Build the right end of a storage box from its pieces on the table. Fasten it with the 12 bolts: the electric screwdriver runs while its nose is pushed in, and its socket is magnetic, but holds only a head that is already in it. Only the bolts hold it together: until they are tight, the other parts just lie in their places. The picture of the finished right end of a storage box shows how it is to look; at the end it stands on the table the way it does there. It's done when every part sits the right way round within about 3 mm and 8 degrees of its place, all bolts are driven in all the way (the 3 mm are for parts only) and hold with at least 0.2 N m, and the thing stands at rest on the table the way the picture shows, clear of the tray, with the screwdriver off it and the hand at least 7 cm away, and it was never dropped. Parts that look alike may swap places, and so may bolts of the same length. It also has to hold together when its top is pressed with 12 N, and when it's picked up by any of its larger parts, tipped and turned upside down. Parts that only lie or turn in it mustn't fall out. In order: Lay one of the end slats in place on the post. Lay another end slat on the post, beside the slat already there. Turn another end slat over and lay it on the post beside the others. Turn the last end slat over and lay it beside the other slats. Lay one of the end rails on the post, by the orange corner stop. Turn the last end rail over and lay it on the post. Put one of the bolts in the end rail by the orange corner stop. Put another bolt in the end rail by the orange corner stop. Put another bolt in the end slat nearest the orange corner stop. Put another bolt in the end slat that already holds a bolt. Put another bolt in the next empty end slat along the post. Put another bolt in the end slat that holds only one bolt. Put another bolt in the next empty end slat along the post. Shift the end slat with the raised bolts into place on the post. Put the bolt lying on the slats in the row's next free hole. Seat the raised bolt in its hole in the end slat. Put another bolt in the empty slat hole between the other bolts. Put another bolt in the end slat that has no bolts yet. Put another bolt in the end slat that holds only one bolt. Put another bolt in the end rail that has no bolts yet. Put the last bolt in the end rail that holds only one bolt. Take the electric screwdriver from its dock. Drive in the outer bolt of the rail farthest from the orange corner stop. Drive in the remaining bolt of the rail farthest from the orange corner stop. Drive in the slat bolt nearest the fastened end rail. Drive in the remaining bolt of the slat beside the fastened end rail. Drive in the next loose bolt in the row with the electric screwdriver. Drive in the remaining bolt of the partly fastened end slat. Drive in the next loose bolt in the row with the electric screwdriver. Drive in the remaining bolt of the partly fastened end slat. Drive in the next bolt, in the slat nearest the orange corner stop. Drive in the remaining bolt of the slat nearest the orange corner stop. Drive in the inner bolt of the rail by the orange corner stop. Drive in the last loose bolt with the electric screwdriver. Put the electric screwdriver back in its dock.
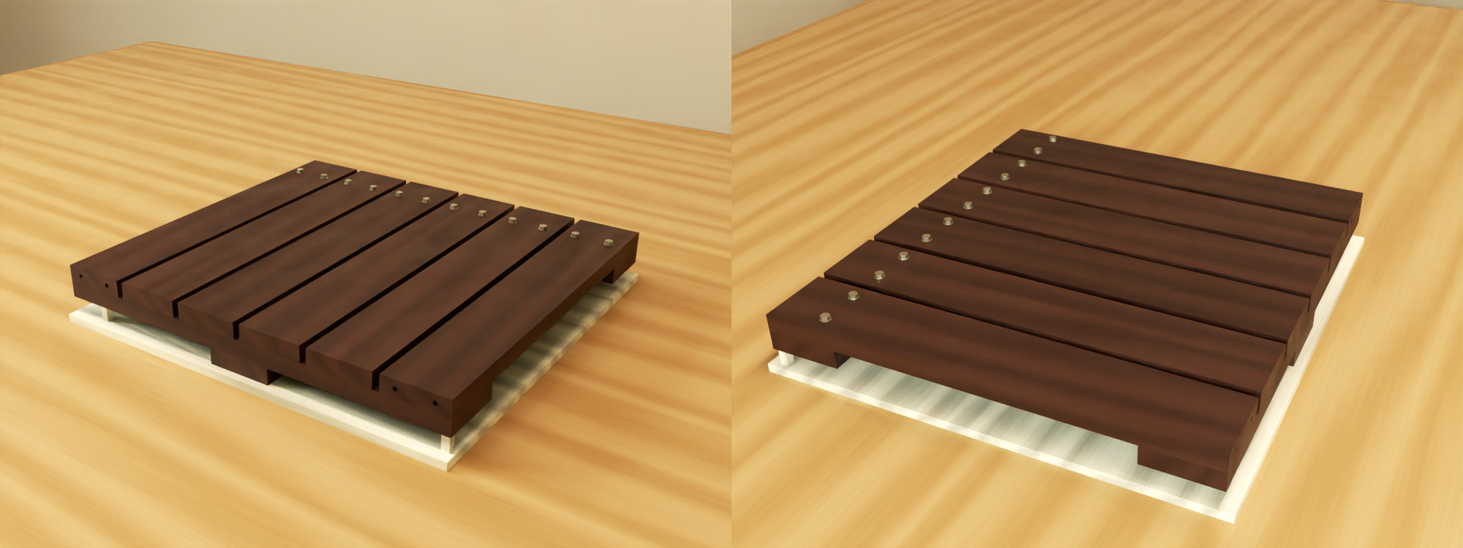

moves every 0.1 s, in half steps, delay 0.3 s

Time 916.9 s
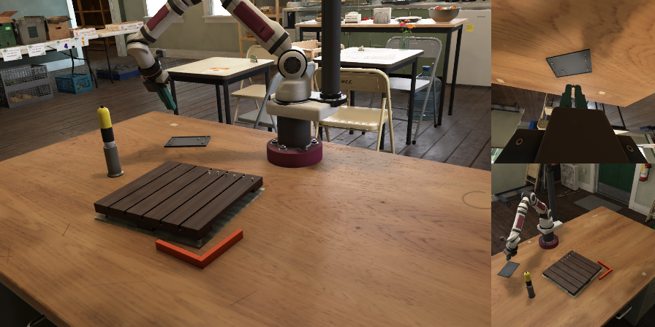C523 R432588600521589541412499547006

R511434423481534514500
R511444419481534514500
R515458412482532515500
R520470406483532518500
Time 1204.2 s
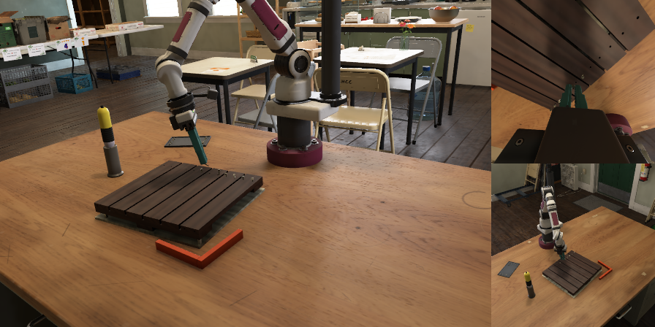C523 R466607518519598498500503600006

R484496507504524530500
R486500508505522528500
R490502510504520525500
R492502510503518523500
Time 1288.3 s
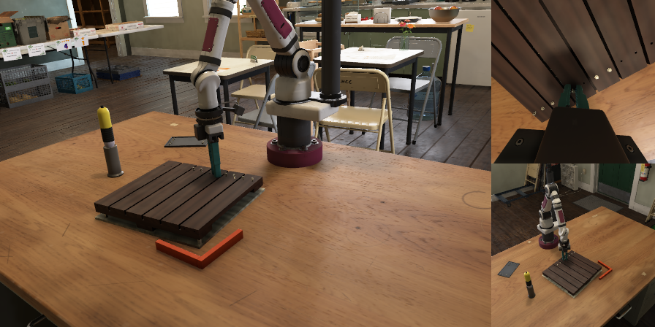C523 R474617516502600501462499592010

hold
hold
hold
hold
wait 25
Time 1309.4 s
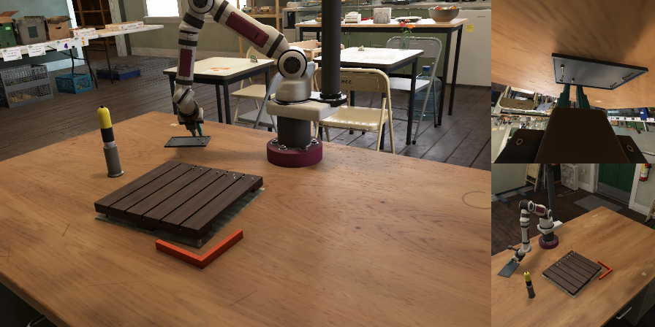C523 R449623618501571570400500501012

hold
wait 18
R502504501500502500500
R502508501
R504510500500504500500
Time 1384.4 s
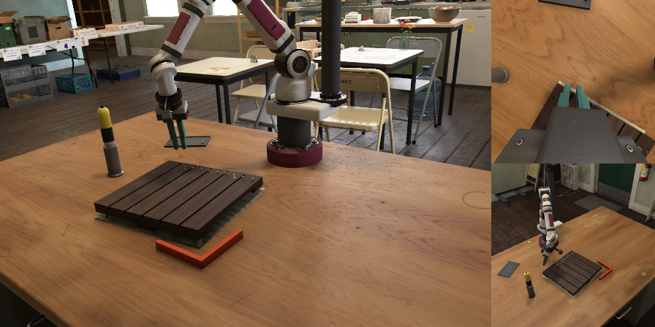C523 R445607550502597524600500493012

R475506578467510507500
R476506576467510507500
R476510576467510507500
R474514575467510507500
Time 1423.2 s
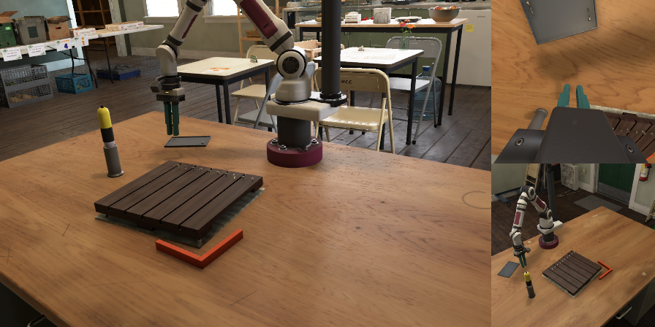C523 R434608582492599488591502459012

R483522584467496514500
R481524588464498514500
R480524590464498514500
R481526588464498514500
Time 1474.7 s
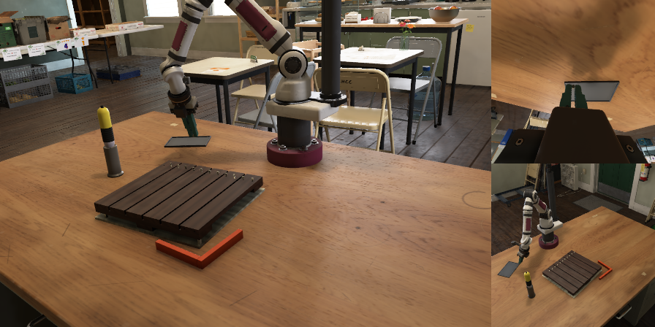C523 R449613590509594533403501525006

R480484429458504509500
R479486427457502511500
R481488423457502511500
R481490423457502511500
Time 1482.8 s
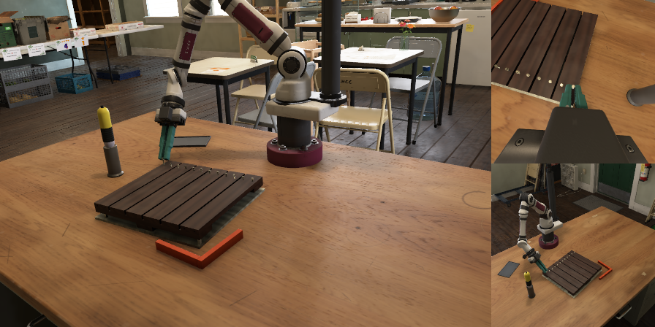C523 R435613539484578440404504529006

R498500499
R497500501
R499500502
R501502503
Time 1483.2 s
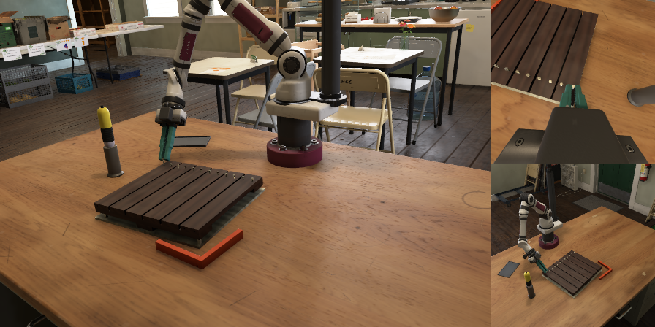C523 R435613539484579440404504529006

hold
R500502500
hold
hold
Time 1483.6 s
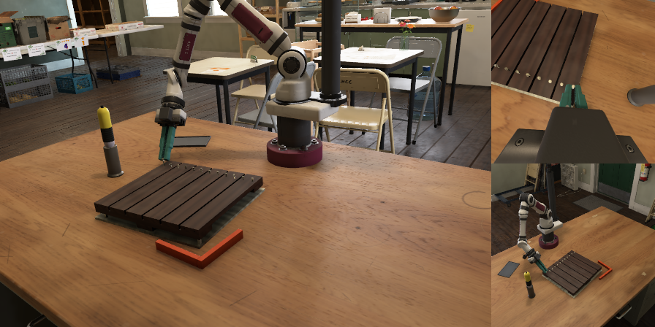C523 R435614539484578440404504529006

hold
hold
hold
hold
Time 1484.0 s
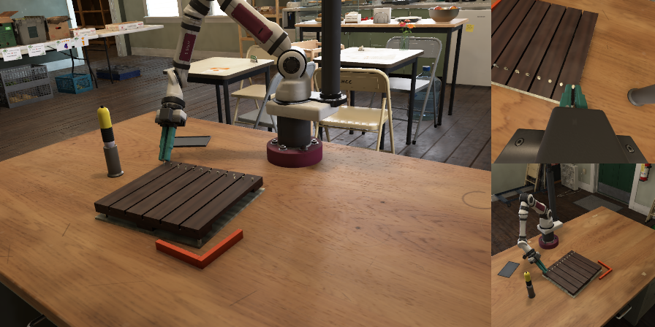C523 R435614539484578440404504529006

hold
R501502498
R501504498
R500504500500500500515
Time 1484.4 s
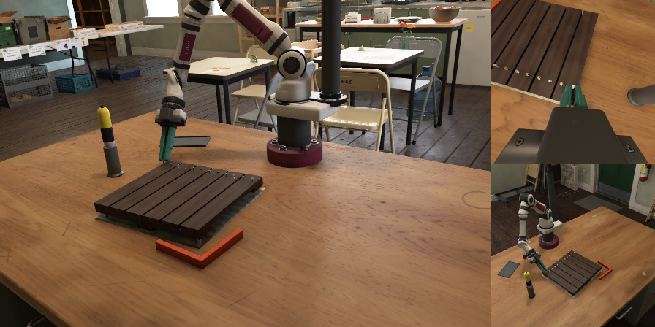C523 R435614539484578440404503529006

R500502500500500500506
hold
hold
hold
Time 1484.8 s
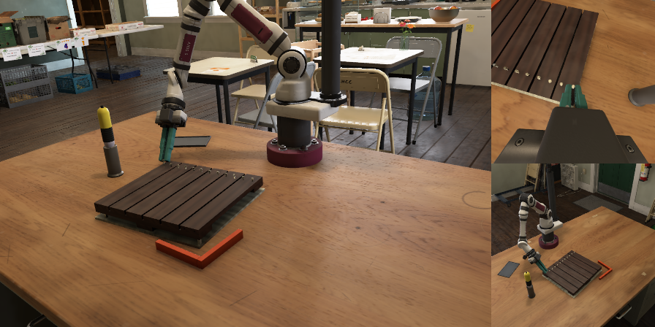C523 R435614539484578440404504529013

hold
hold
hold
hold
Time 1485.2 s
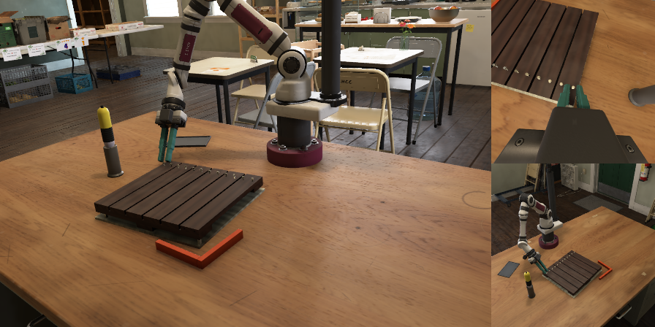C523 R435614539484578440404504529012

hold
hold
hold
hold
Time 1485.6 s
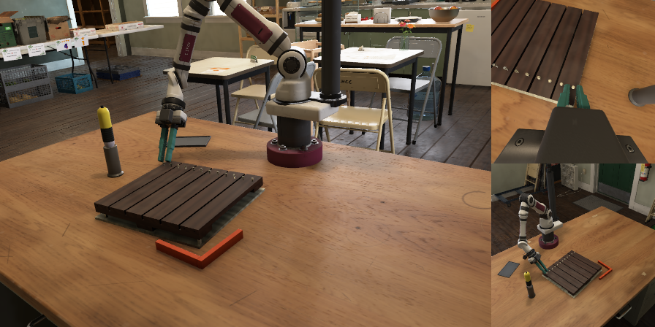C523 R435614539484578440404503529012

hold
hold
hold
hold
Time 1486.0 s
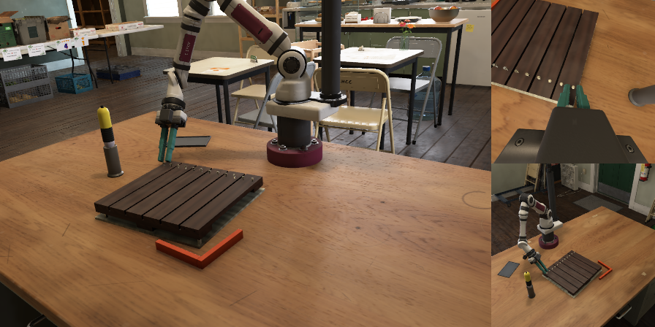C523 R435614539484578440404503529012

hold
hold
hold
hold
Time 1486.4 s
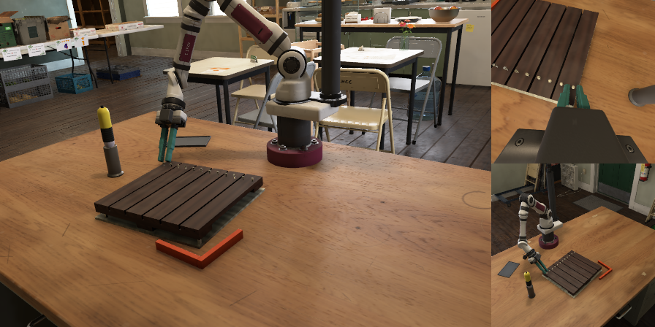C523 R435614539484578440404503529012

hold
hold
hold
hold
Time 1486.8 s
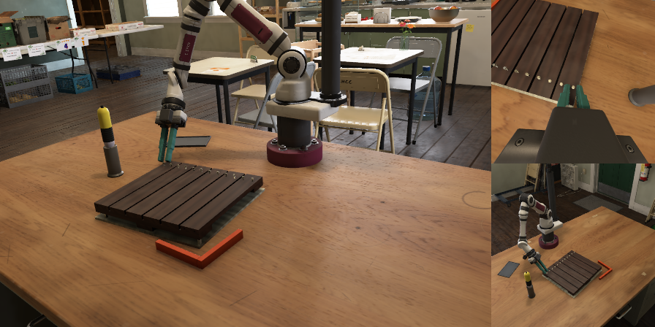C523 R435614539484578440404503529012

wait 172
R500498500
R500490500
R497476501501502498540
R491456504505508498540
R483438506511514497540
R472430509516516495528
R466428511517516494500
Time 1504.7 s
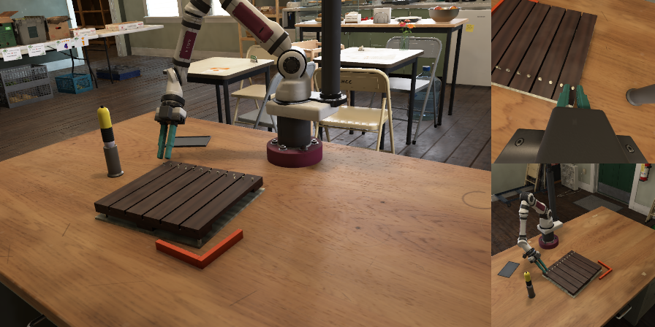C523 R434609539483579441405504532028

R462426515517518494500
R459426516516518493500
R456420517516520493500
R454416518518522492500
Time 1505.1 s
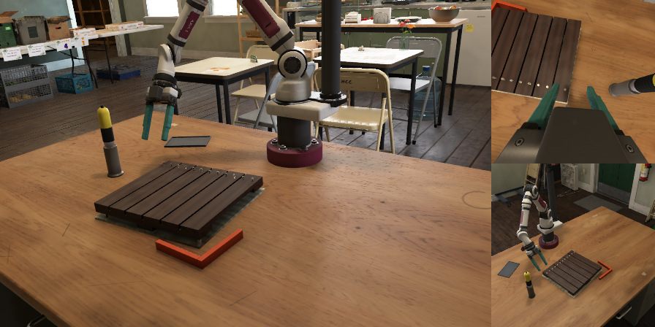C523 R428595542480586454410503543056

R444416522520524488500
R433422526521526487500
R421444531521526487500
R413472532518526487500
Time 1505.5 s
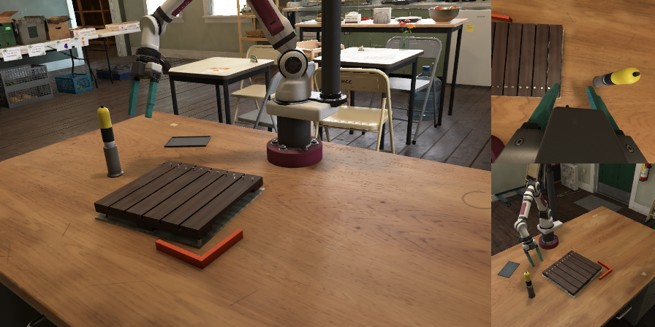C523 R418577546480593468417502556056

R416508527516522488500
R426538518512518491500
R447568505507510495500
R470592492503504499500
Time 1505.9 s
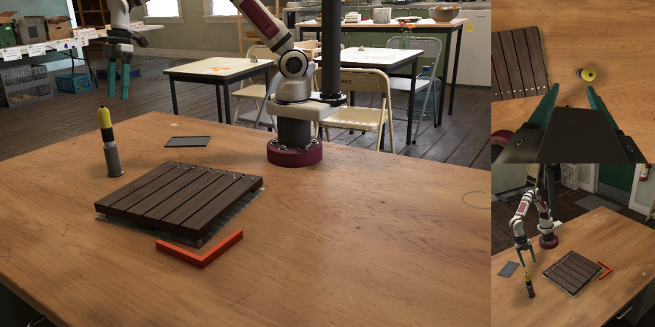C523 R402570552486598484429501570056

R484596488
R490586490
R492564493
R496544495
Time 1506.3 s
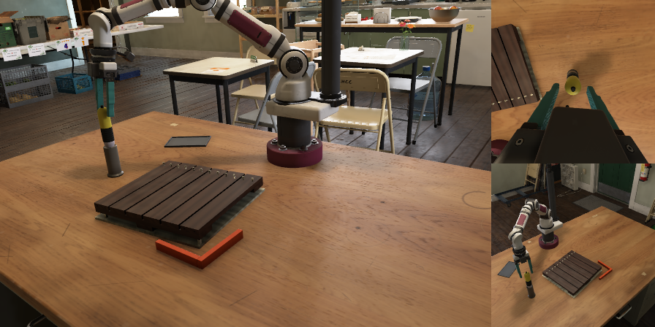C523 R394586552488599489432500573056

R497524496
hold
hold
hold
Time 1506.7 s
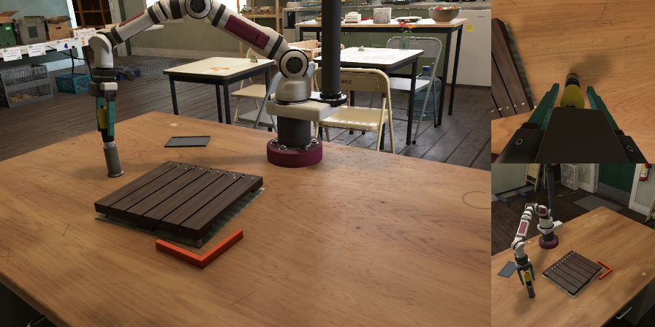C523 R393596551487599488432500573056

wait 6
R503502499500500500460
R503502499500500500460
R500500500500500500460
R498500499500500500460
R500500500500500500464
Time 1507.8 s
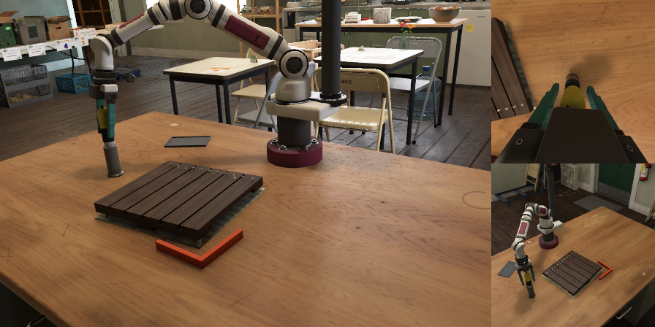C523 R393596551487598488432500573056

hold
hold
hold
hold
hold
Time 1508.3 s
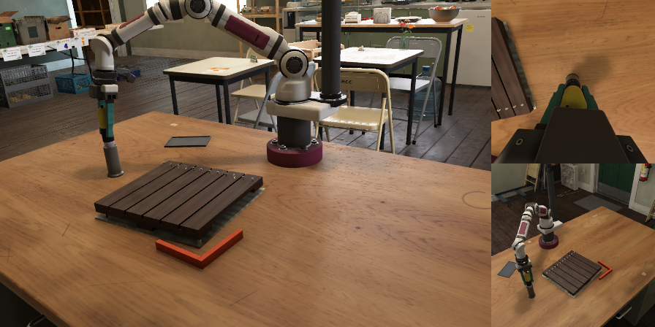C523 R393596551487598488432500573033

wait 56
R501494498
R501484498
R501462498
R497434501
R497414501
R497402501
R512406495
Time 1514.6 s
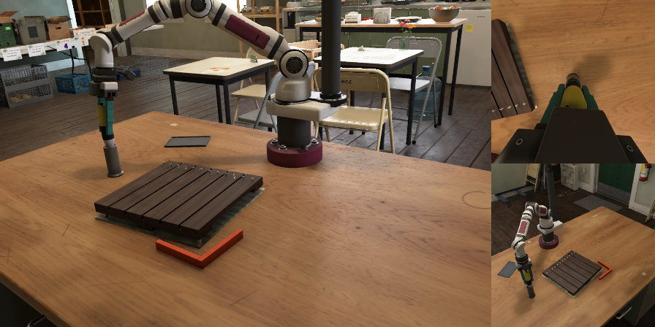C523 R393591550487599488432500573033

R542430487
R572458478
R589480472
R597494470
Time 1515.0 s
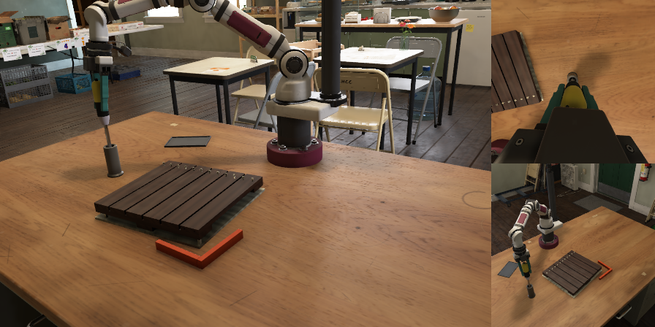C523 R394573550487598488432500573033

R600508469
R600520469
R598528468
R586536470
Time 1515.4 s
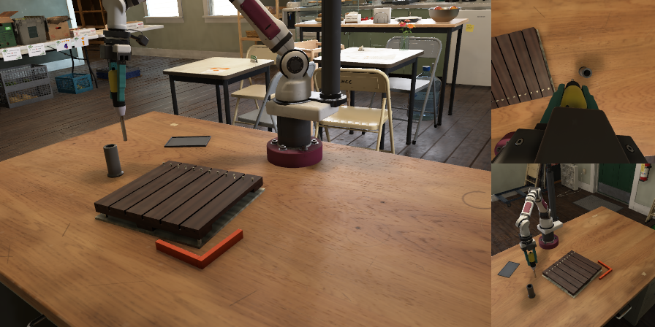C523 R412570544486598488432499573033

R562542480
R535540490
R516532495
R505520498
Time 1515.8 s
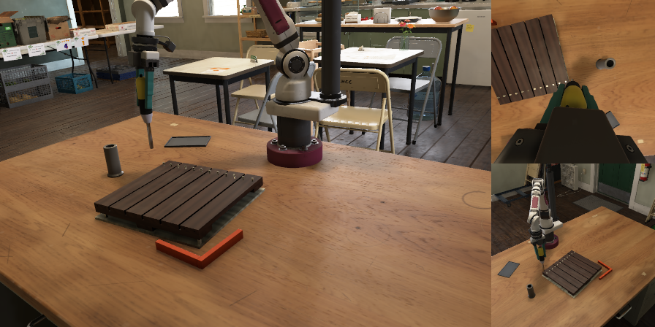C523 R430576538486598488432499573033

R502510501
hold
hold
hold
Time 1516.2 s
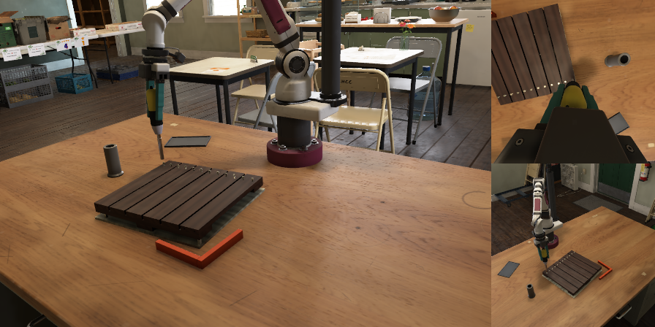C523 R433582537487599488432500573033

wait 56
R502502501
R503504499
R503504499
R502504501
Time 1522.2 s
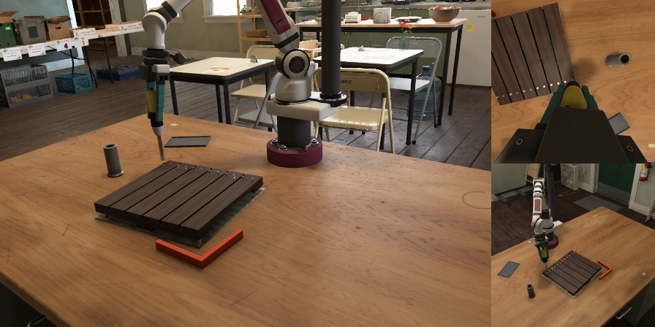C523 R434583537487599488432500573033

R499504502
R500506500
R500508500
R500508500
